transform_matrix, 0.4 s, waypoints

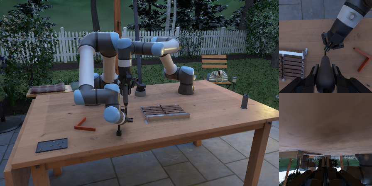R 534 -281 49, -74 44 -52, -51 -86 0, 2. L 512 -270 226, 2 1 -100, -2 -100 -1, 34. Camera 1639 -570 612, -90 31 -32, 32 95 1
right matrix: 0.446 -0.507 -0.738 0.534 -0.258 -0.862 0.436 -0.281 -0.857 -0.005 -0.515 0.049; gripper: 0.002
left matrix: 0.999 -0.021 0.024 0.512 -0.021 -1.000 0.006 -0.270 0.024 -0.006 -1.000 0.226; gripper: 0.034

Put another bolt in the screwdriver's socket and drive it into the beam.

right matrix: 0.446 -0.507 -0.738 0.534 -0.258 -0.862 0.436 -0.281 -0.857 -0.004 -0.515 0.048; gripper: 0.016
left matrix: 0.999 -0.023 0.024 0.512 -0.023 -1.000 0.004 -0.270 0.024 -0.005 -1.000 0.227; gripper: 0.024
